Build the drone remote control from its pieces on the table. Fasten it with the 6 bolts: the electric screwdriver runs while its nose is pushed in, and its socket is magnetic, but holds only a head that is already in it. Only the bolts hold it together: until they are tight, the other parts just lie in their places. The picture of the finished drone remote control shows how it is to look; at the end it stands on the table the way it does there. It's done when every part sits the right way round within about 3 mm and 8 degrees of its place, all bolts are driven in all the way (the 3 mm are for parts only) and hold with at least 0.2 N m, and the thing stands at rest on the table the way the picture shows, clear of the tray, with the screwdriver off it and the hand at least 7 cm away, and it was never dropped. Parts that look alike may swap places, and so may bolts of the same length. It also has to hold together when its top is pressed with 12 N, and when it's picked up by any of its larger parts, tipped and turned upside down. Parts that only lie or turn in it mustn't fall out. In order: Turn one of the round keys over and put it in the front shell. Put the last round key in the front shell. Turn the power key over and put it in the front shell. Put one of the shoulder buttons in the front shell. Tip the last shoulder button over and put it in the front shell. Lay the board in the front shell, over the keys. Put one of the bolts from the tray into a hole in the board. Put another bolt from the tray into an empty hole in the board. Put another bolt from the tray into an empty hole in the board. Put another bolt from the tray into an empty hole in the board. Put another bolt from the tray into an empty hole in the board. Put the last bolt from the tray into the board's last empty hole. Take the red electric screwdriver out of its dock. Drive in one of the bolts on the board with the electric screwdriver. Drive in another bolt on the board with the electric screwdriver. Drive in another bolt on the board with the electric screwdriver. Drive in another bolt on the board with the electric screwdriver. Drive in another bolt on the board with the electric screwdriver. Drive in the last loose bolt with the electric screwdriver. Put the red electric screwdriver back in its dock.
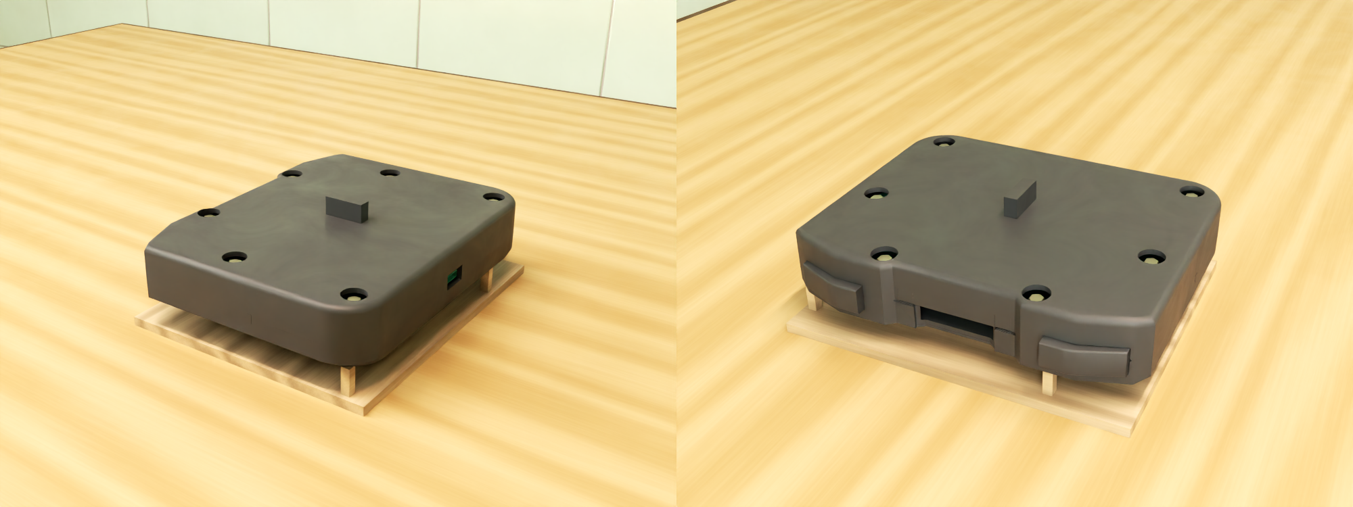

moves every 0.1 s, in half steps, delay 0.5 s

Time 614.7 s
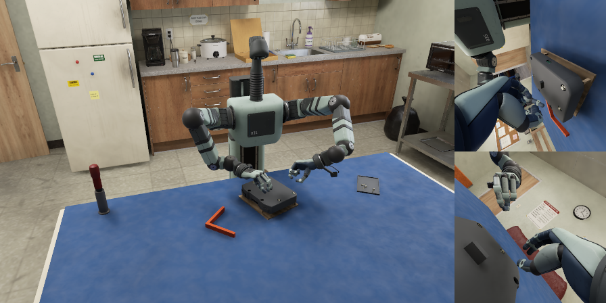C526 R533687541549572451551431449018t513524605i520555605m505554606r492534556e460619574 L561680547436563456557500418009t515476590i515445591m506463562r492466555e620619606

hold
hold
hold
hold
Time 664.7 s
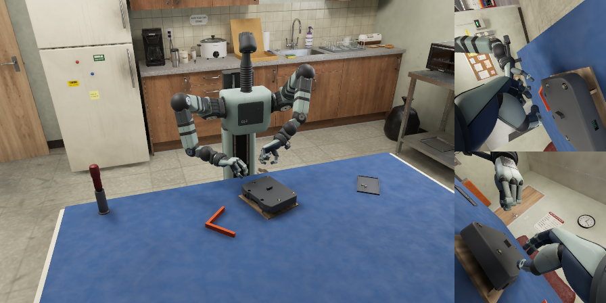C526 R511686570557572460559431458018t513524605i520555605m505554606r492534556e443615616 L540679580492563423600500490009t514476590i515445592m505464562r491466555e591595651

B544501499
B537500500
B529500500
R499496506 B517500500
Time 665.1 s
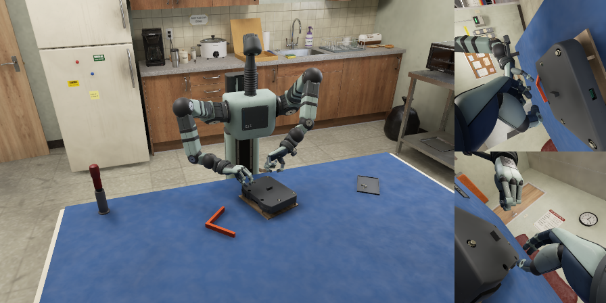C526 R516687552556572460559431458018t513524605i520555605m505554606r492534556e447615600 L545680561492564423600500491009t514476590i515445592m505464562r491466555e595595635

hold
hold
hold
hold
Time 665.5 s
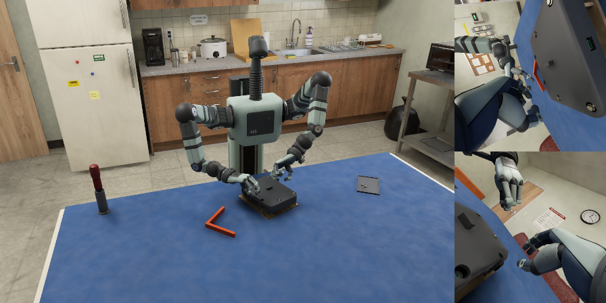C526 R521687534556572460559431458018t513524605i520555605m505554606r492534556e452615582 L550680544492564423600501490009t514476590i515445592m505464562r491466555e600595617

hold
hold
hold
hold
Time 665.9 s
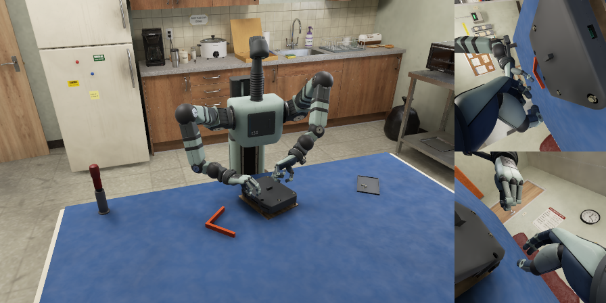C526 R521686533556572460559431458018t513524605i520555605m505554606r492534556e453615577 L550679542492563423600500490009t514476590i515445592m505464562r491466555e601595613

hold
hold
hold
hold
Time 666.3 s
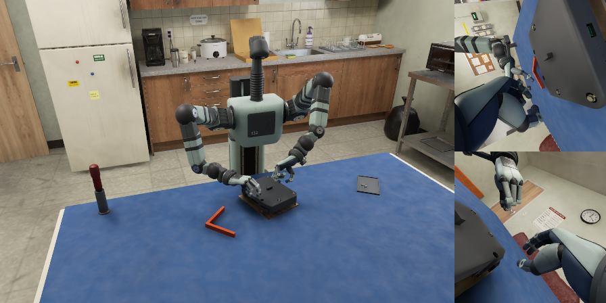C526 R521687532556572460559431458018t513524605i520555605m505554606r492534556e453615577 L550680541492564423600500490009t514476590i515445592m505464562r491466555e601595613

hold
hold
hold
hold
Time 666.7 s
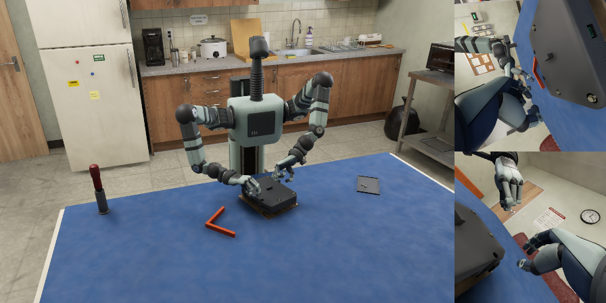C526 R521686532556572460559431458018t513524605i520555605m505554606r492534556e453615577 L550680542492563423600500490009t514476590i515445592m505464562r491466555e601595613

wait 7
L504498504t500499500i500502500
L517500508504504500500i500501500
L533500513510510499500t500497499i500503499m500500499
L550500521514518497500t501494498i501505498m500500497r500500498
L566500527519522496500t501494498i501506498
L574502527522524496500m500500497r500500498
L577504530523526494500t500497499i500503499m500500497r500500498
L581504530523526492500t500497499i500502499r500500498
L580502528523526490500t499504502i499497502m500501503r500500503
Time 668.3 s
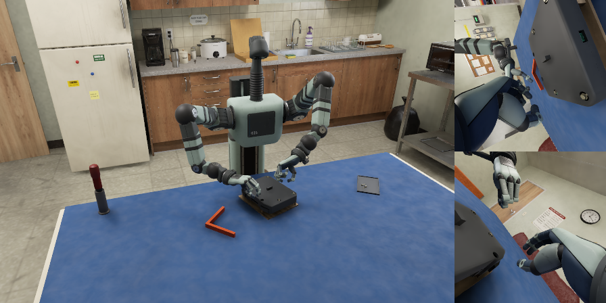C526 R521687532556572460559431458018t513524605i520555605m505554606r492534556e453615577 L554680543490566426599500487007t515474590i515446591m505464562r491466555e603595614

L579502530523526490500m500501503
L579506532523526488500
L579508532521526488500m500500502
L581510532521526486500m500499501
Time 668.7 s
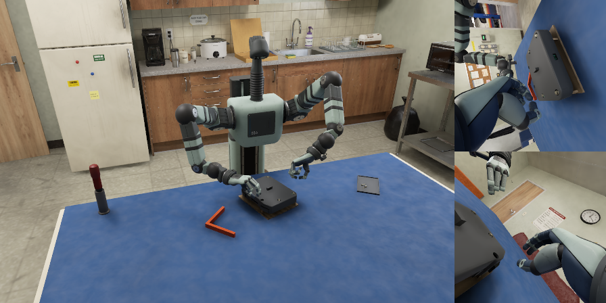C526 R521686532556572460559431458018t513524605i520555605m505554606r492534556e453615577 L569681549480577440595500469000t515469588i516452589m505464559r491466553e612596617

L585510535520524484500m500499501
L585512535520524484500m500499501
L585512533520526484500
L587514533518526484500
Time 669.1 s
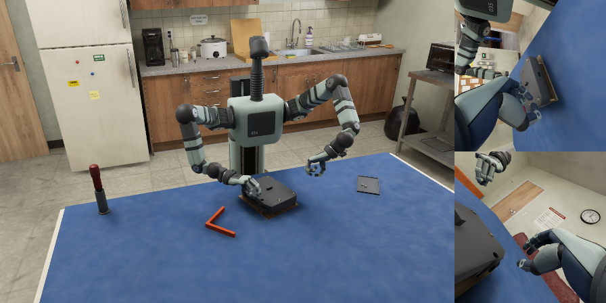C526 R521686532556572460559431458018t513524605i520555605m505554606r492534556e453615577 L586682556476588458587500451002t514472590i515449591m505465560r491466555e619600617

L585516535516524483500
L585518537516524483500
L585518537514522483500
L585518535512520485500
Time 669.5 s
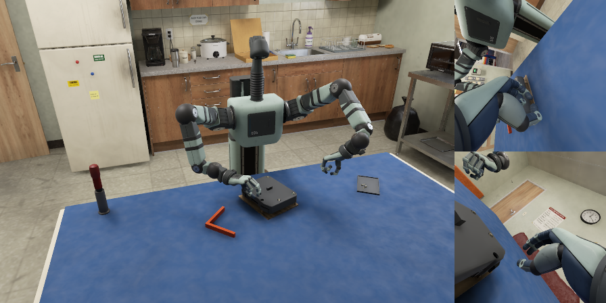C526 R521686532556572460559431458018t513524605i520555605m505554606r492534556e453615577 L605685564480595477576500435004t514473590i515449591m505464562r491466556e623605616

L585524535509518487500
L579530532505514488500e507532489
L564536524503508492500
L546538519
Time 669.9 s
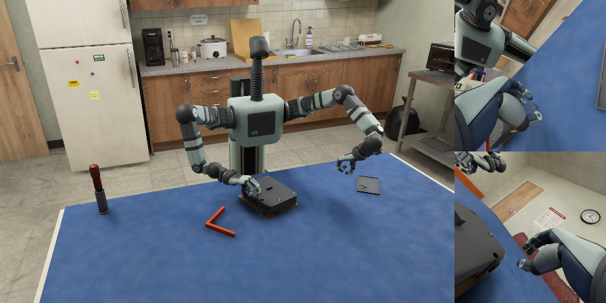C526 R521686532556572460559431458018t513524605i520555605m505554606r492534556e453615577 L625689571489599492563501422004t514473590i515449591m505464562r491466556e626612613

L529532513
L513522509500500498500
L503512506
hold
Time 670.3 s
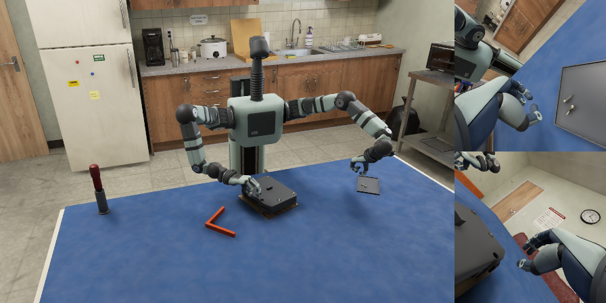C526 R521686532556572460559431458018t513524605i520555605m505554606r492534556e453615577 L644695579498600500552501414004t514473590i515449591m505464562r491466556e628618611

hold
hold
hold
hold
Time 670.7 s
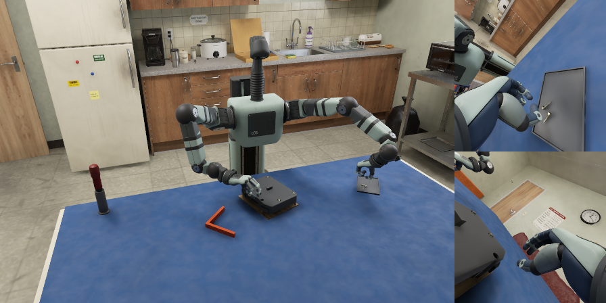C526 R522686532556572460559431458018t513524605i520555605m505554606r492534556e453615577 L651702582500600501551501414004t514473590i515449591m505464562r491466556e631624611

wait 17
L498502504
L498506504
L498508502
L498510502
L496510504
L496510504
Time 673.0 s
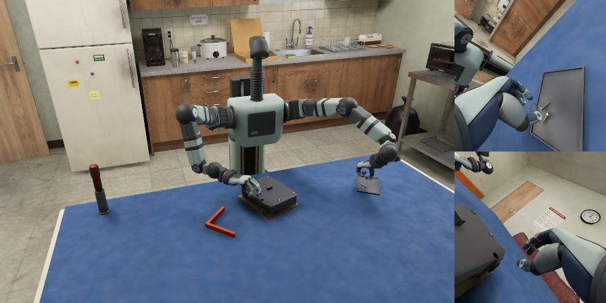C526 R521686532556572460559431458018t513524605i520555605m505554606r492534556e453615577 L651702582500600501551501414004t514473590i515449591m505464562r491466556e630624610

L498510504
L498510502
L498510502
L498510502
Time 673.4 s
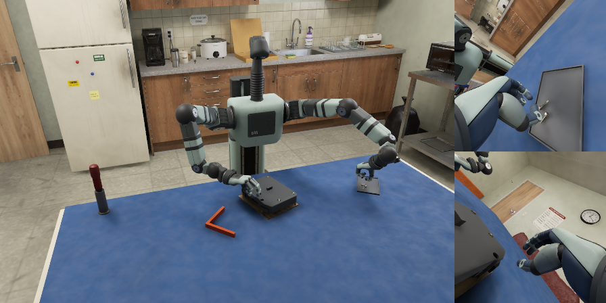C526 R521686532556572460559431458018t513524605i520555605m505554606r492534556e453615577 L651704582500600501551501414004t514473590i515449591m505464562r491466556e630625610

L498510504
L498510504
L498510504
L498510502
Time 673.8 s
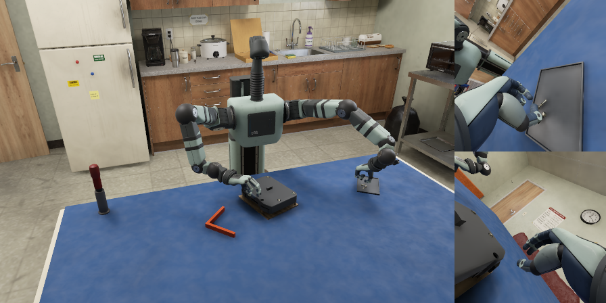C526 R521686532556572460559431458018t513524605i520555605m505554606r492534556e453615577 L650707582500600501551501414004t514473590i515449591m505464562r491466556e630627609

L498510502
L500508504
L500508504
L498498502
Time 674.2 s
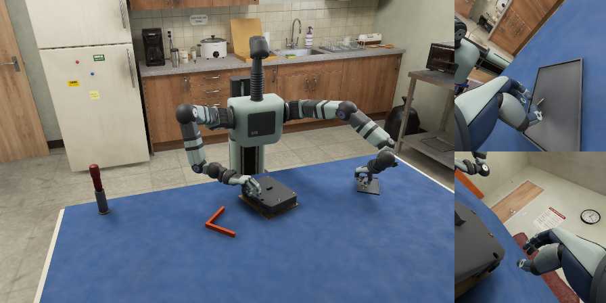C526 R521686532556572460559431458018t513524605i520555605m505554606r492534556e453615577 L650709582500600501551501414004t514473590i515449591m505464562r491466556e630628609

Lt500500501
hold
hold
hold
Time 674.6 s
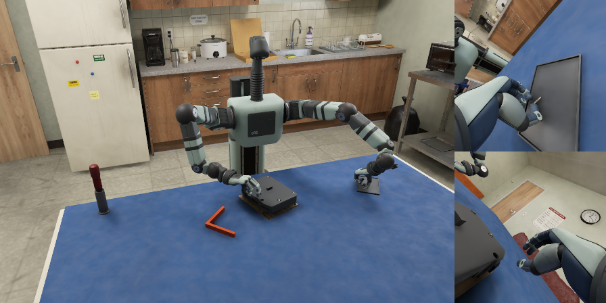C526 R521686532556572460559431458018t513524605i520555605m505554606r492534556e453615577 L650712582500600501551501414004t514473590i515449591m505464562r491466556e630630608

hold
hold
hold
hold
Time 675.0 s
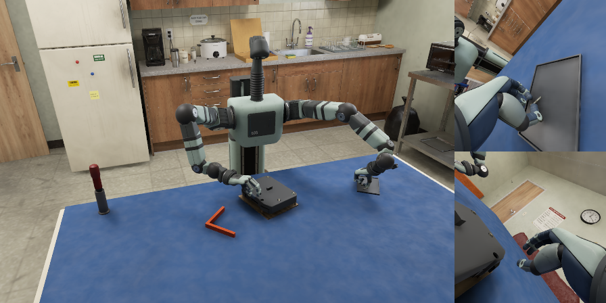C526 R521687532556572460559431458018t513524605i520555605m505554606r492534556e453615577 L650712582500600501551501414004t514472591i515449591m505464562r491466556e630630608

L500500504t501500499
L500506504
L500510502
L500498502
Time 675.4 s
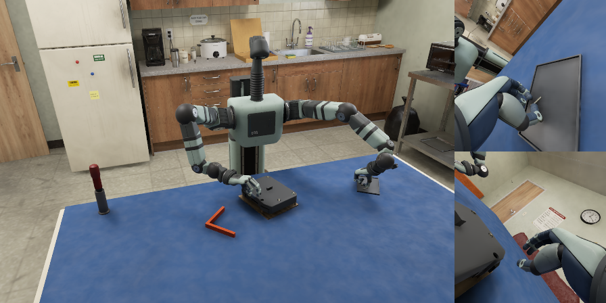C526 R521686532556572460559431458018t513524605i520555605m505554606r492534556e453615577 L650711582500600501551501414004t514472591i515449591m505464562r491466556e630630608

hold
Lt500501501
hold
Lt499500501
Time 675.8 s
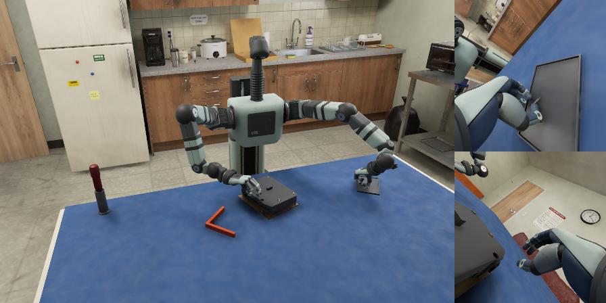C526 R521686532556572460559431458018t513524605i520555605m505554606r492534556e453615577 L650712582500600501551500414004t515472590i515449591m505464562r491466556e630630608

hold
hold
hold
hold
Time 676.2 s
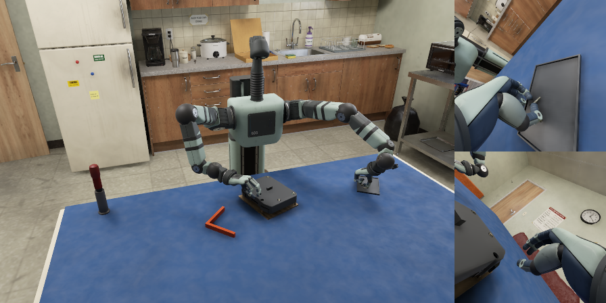C526 R522687532556572460559431458018t513524605i520555605m505554606r492534556e453615577 L650712582500600501551501414004t515472590i515449591m505464562r491466556e630630608

L498504502
L496508502
L500498502
L500498504
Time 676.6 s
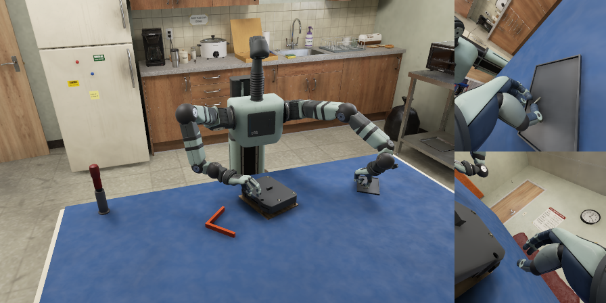C526 R521686532556572460559431458018t513524605i520555605m505554606r492534556e453615577 L650712582500600501551501414004t514472591i515449591m505464562r491466556e630630608

Lt500501500
hold
hold
hold
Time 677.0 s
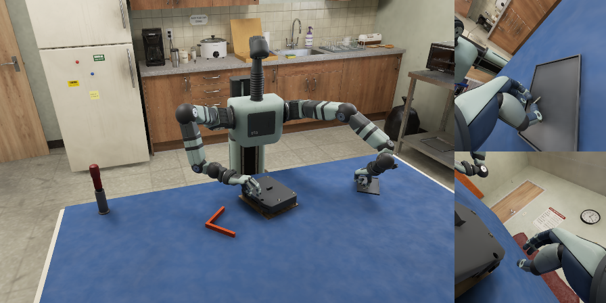C526 R521686532556572460559431458018t513524605i520555605m505554606r492534556e453615577 L650712582500600500551500414003t514472590i515449591m505464562r491466556e630630608

L500500502
Lt501500500
hold
Lt500499500
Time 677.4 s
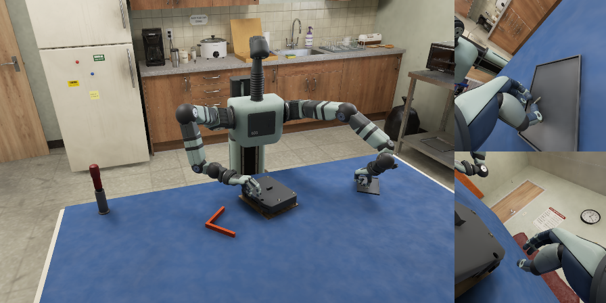C526 R521686532556572460559431458018t513524605i520555605m505554606r492534556e453615577 L650711582500600501551500414004t514473591i515449591m505464562r491466556e630630608

Lt500497499i500503499m500500499r500500499
Lt500494498i501505498m500500497r500500497
L498502504t501494497i501506497
Lt501495498i501505498m500500497
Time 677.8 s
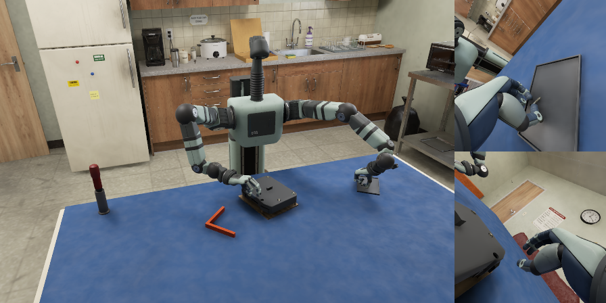C526 R521686532556572460559431458018t513524605i520555605m505554606r492534556e453615577 L650712582500600501551501414004t514473590i515449591m505464562r491466556e630630608

Lt500497499m500500497r500500498
L500498502t500498500r500500498
Lm500500497r500500498
L500500502t499503502i499497502m500500502r500500504
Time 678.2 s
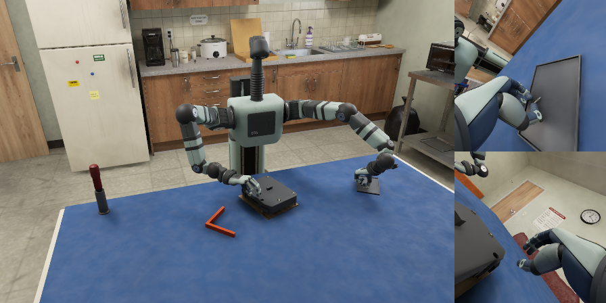C526 R521686532556572460559431458018t513524605i520555605m505554606r492534556e453615577 L650711582500600501551501414001t515470590i515451591m505464561r491466555e630630608

hold
L498502502t500500502i500500503m500500506
Lt500496501i500502502
hold
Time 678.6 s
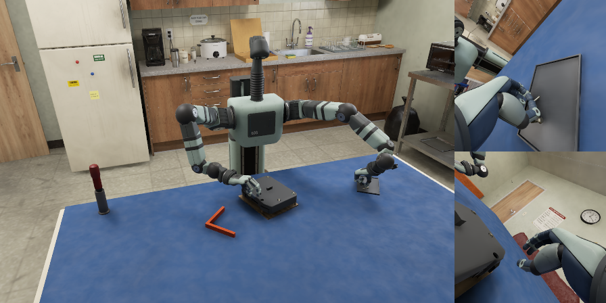C526 R521686532556572460559431458018t513524605i520555605m505554606r492534556e453615577 L650712582500600501551501414000t515466588i516455589m505464557r491466552e630630608

L500502502t500500499i499499502
Lt501498498i500500501r500500499
Lt501496497i501502499m500500498r500500497
L498500504t501493496i501504498m500500497
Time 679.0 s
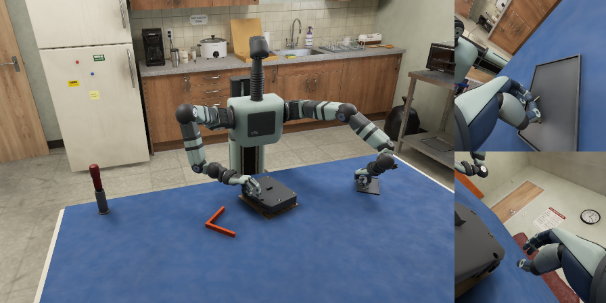C526 R521686532556572460559431458018t513524605i520555605m505554606r492534556e453615577 L650712582500600501551501414000t514468590i516454590m506464559r491466555e630630608

Lt501493497
L500500502m500500497r500500498
Lm500500497r500500498
Lr500500498
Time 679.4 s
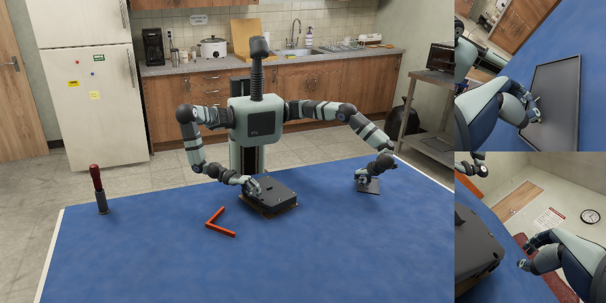C526 R521686532556572460559431458018t513524605i520555605m505554606r492534556e453615577 L650712582500600501551501414000t515467590i516456590m506464562r491466555e630630608

Lm500500497r500500498
Lr500500498
Lm500500497r500499498e512520503
Lr500499498
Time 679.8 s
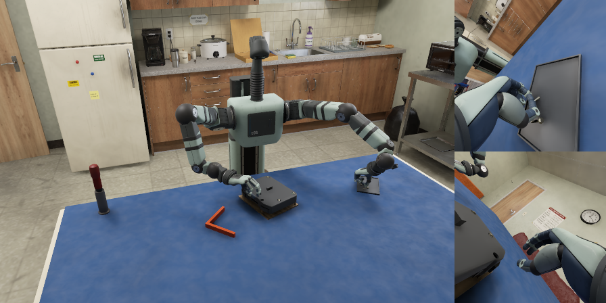C526 R521686532556572460559431458018t513524605i520555605m505554606r492534556e453615577 L650712582500600501551501414000t515465590i517456590m506464559r491466552e630630608

L500498502t500497498i500502499m500499498
L498488502t500497499i500502500m500499500
L498476502m500499501
L498466504t500496498i500503499
L498454504t501495497i500504498
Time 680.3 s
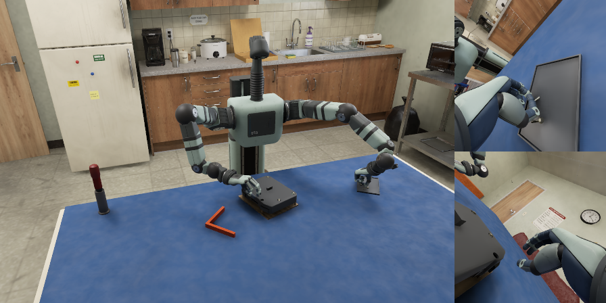C526 R521686532556572460559431458018t513524605i520555605m505554606r492534556e453615577 L650712582500600501551501414000t515465590i517456590m506464555r491466549e631631608

L498440504t501494497i501505498m500500499
L498432504r500499499
L498436504
L498446502i500505497m500500499
